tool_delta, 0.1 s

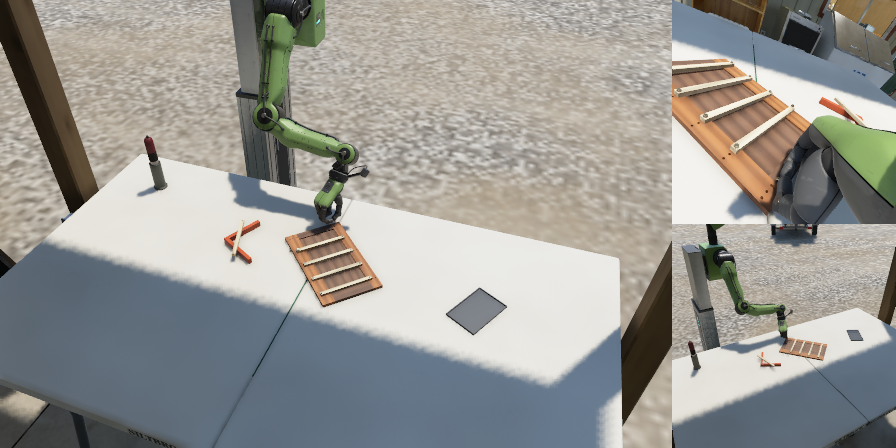R -23 1173 1384, 10 99 -13, -75 -1 -66, 0, tips 18 39 106, 19 52 108, 7 43 68, -10 41 60. Base. Camera 1197, -1 65 76, 100 1 0

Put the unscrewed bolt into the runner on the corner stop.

R501501496499500500500t500502499i501498499m500500500r500500500 B500500500
